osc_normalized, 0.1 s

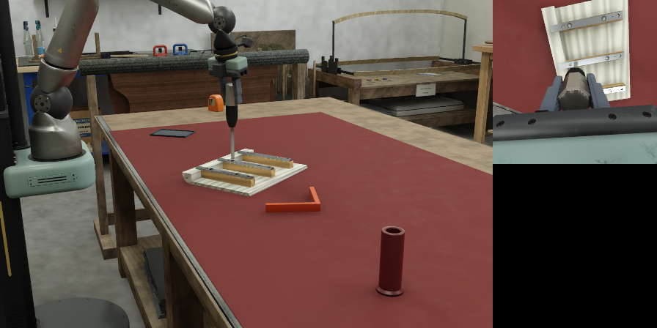R 524 -203 220, 15 9 -99, 48 -88 -1, 33. Base. Camera -37 -1747 496, 35 90 -28, 93 -37 -2

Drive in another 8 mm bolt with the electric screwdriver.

[0.012, -0.019, 0.026, 0.002, 0.002, 0.027, 1.00, 0.000, 0.000, 0.000]
